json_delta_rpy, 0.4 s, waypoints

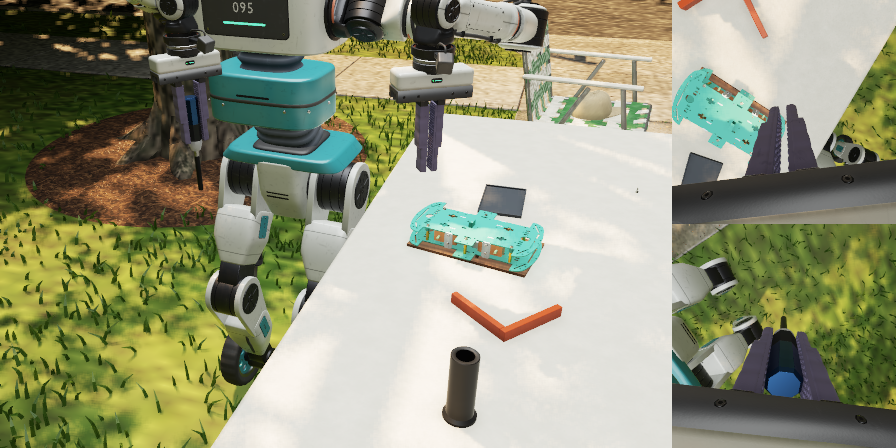R 311 -40 207, 1 1 -100, 84 -55 0, 28. L 329 450 226, 0 0 -100, 58 -81 0, 8. Base. Camera 1343 708 658, -81 -35 -47, -38 92 -1

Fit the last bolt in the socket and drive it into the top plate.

{"right": {"position": {"x": -0.1, "y": 0.0, "z": 0.8}, "rotation": {"roll": 0.0, "pitch": 0.0, "yaw": -0.8}, "grip": 0.14}, "left": {"position": {"x": -0.1, "y": 0.0, "z": 0.1}, "rotation": {"roll": 0.1, "pitch": 0.0, "yaw": -0.9}, "grip": 0.07}, "base": {"forward": -18.5, "left": 0.0, "turn_left": 0.0}}
